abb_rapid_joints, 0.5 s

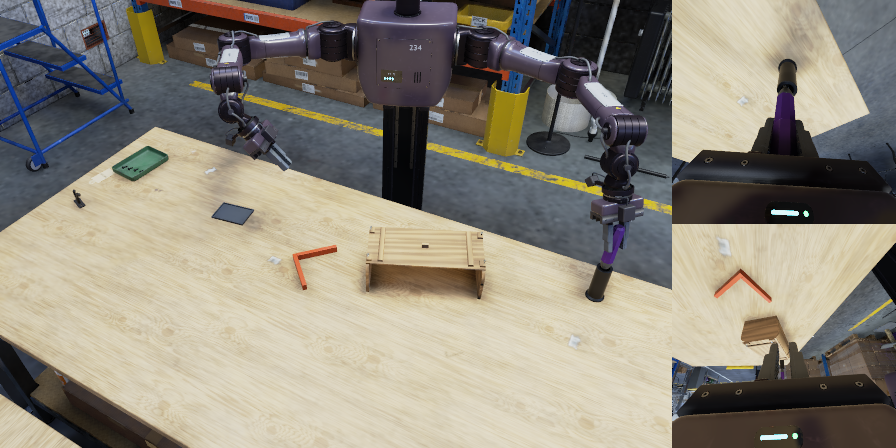R joints 93 74 -85 93 -79 38 31, 485 -289 263, 5 65 -76, -100 8 0, 14. L joints 91 58 -87 48 -73 -7 103, 624 573 192, 32 15 -94, -42 91 0, 28. Torso joints 703. Base. Camera 1763 128 1189, -74 -16 -65, -18 98 -4
T_ROB_R: MoveAbsJ [93.4,73.7,-84.8,93.2,-79.1,37.8,30.8], vmax, fine, tool0;
T_ROB_R: g_MoveTo 14.1;
T_ROB_L: MoveAbsJ [90.7,57.9,-86.7,47.9,-73.4,-7.2,103.4], vmax, fine, tool0;
T_ROB_L: g_MoveTo 28.1;
Set_torso [702.9];
Set_base [0.0,0.0,0.0];

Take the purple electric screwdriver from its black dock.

T_ROB_R: MoveAbsJ [92.9,73.9,-85.0,93.3,-78.4,37.6,30.7], vmax, fine, tool0;
T_ROB_L: MoveAbsJ [104.3,55.0,-90.5,43.9,-83.8,-6.2,100.7], vmax, fine, tool0;
T_ROB_L: g_MoveTo 0.1;
Set_torso [707.4];
